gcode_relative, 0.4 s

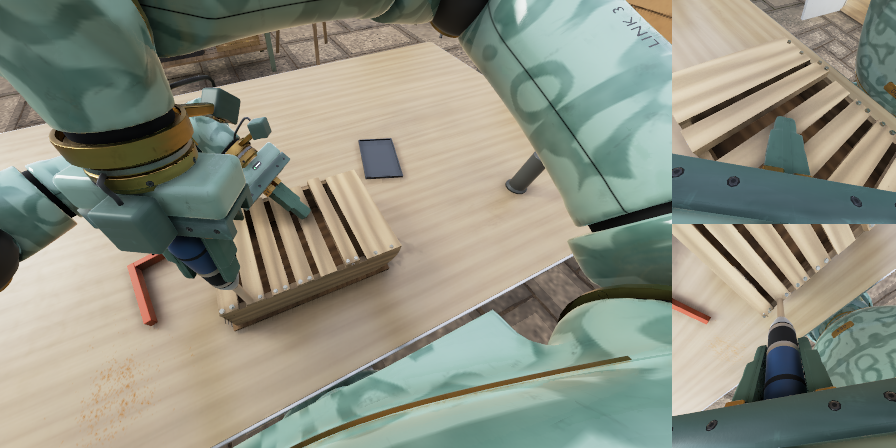R 340 50 220, -18 10 -98, -49 -87 0, 32. L 460 -79 96, -63 -53 -57, -64 77 0, 0. Base. Head -24 57. Camera 193 -28 457, 50 -22 -84, -41 -91 0

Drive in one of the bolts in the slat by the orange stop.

T1 G91 G1 X0.0 Y0.0 Z0.0 A0.0 B0.0 C0.0 S21.9
T2 G91 G1 X0.0 Y0.0 Z0.0 A0.0 B0.0 C0.0 S0.2
